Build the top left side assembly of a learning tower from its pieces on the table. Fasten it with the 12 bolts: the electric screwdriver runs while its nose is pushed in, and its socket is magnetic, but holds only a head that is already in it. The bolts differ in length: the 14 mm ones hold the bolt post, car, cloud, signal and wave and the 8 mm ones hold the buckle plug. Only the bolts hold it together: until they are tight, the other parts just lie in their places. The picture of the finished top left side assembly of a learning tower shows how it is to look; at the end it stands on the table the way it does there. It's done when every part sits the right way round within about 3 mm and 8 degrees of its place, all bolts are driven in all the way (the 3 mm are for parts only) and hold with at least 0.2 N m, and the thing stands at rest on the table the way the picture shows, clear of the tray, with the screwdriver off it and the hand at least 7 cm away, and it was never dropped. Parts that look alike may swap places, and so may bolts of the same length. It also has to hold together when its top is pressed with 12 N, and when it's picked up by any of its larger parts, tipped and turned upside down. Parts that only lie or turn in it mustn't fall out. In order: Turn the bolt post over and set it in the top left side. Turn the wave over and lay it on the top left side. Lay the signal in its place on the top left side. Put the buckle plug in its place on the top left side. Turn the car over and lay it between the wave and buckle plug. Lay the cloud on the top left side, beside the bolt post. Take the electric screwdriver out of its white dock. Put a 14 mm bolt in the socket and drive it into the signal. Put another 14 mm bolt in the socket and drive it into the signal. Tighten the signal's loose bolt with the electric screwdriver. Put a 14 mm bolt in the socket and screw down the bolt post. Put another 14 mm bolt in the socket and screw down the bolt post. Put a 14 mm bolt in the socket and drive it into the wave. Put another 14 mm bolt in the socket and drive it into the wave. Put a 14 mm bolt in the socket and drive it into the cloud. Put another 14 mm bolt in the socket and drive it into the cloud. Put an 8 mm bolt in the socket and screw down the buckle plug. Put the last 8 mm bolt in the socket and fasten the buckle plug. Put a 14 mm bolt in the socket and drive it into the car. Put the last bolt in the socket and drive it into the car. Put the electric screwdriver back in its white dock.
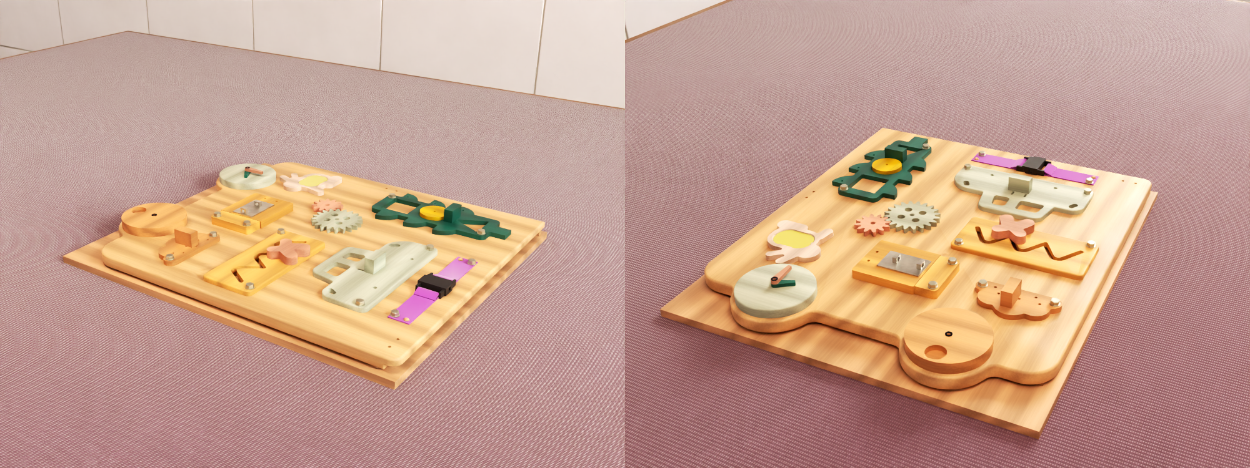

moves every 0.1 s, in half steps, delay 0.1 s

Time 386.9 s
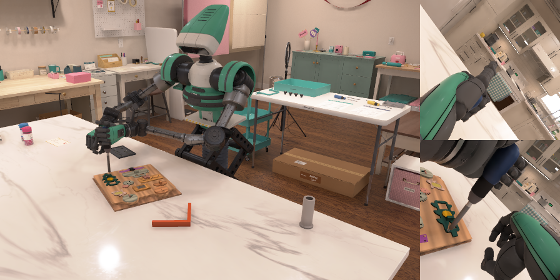C520 R377659632491594467474466410003t517533606i518561608m506543574r490540566l478539560e394626754 L377624617400496496496500600000t566405579i521460577m505461576r489465573l471456574e506638636

L501476502
L501484502
hold
hold
hold
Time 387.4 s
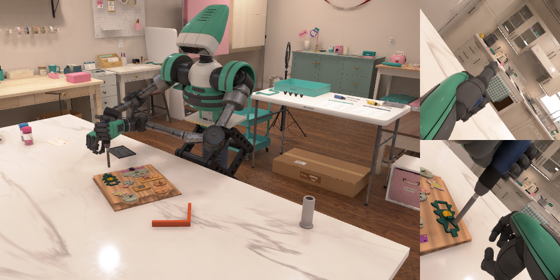C520 R377659632491594467474466410003t517533606i518561608m506543574r490540566l478539560e394626754 L377619617400496496496500600000t566405579i521460577m505461576r489465573l471456574e505637636

hold
hold
hold
hold
hold
hold
hold
L502498499
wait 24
L507498496501500502500e506496490
L518498487505500506500
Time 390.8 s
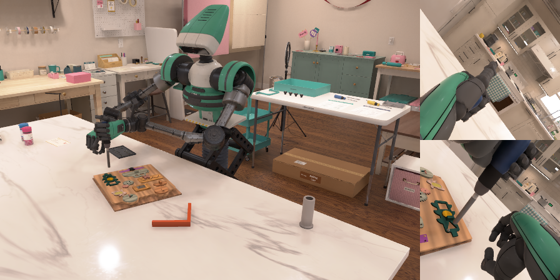C520 R377659632491594467474466410003t517533606i518561608m506543574r490540566l478539560e394626754 L377619617400496496496500600000t566405579i521460577m505461576r489465573l471456574e506637636

L533498477510500511500l500501498e530500480
L546498471513500518500e543500474
L557496467517502525500e553500472
L565496465522504531500e563502473
L573494466526504534500e565500474
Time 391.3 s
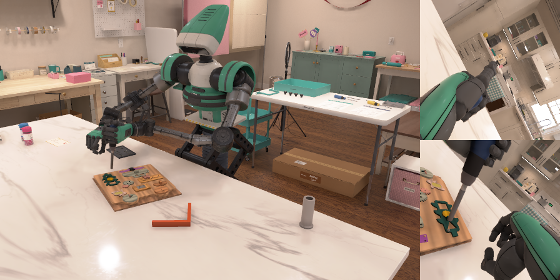C520 R377659632491594467474466410003t517533606i518561608m506543574r490540566l478539560e394626754 L391618609403476495499485599000t566405579i521460577m505461576r489465572l471457574e519637629

L574494470529506537500e569498477
L575492476530510539500e569494481
L575492481530512539500e570492483
L575492485532514538500e569488486
L572492489534516537500e565486488
